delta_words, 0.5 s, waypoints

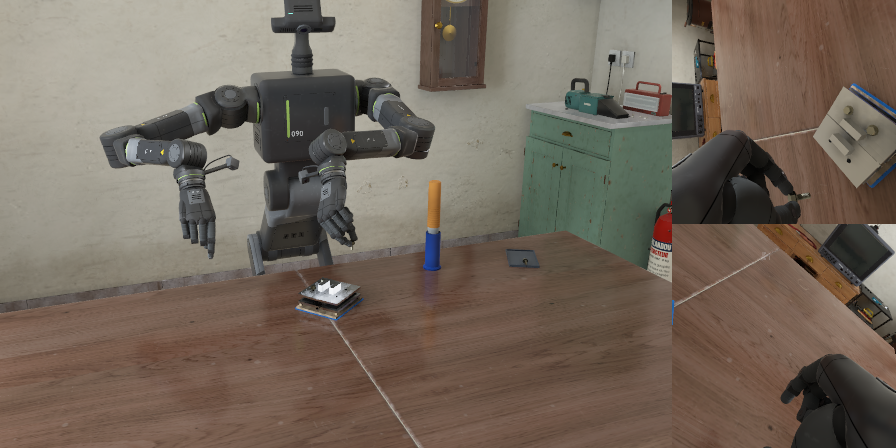R -300 520 1337, 1 100 1, 33 0 -94, 30, tips 16 16 124, 15 78 125, 6 44 74, -10 40 66, -22 39 59. L 23 511 1358, 57 82 -11, 50 -23 84, 0, tips 15 -36 124, 16 -58 125, 6 -44 69, -10 -42 60, -22 -40 55. Base. Camera 671, -1 33 94, 100 2 0

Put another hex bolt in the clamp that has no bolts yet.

R right 0 open 1t500500500i500500500m500500500r500500499l500500500 L left 18 down 74 near 8 tipright 1t500496499i500503499m500500500r500501501l500500501 B500500500
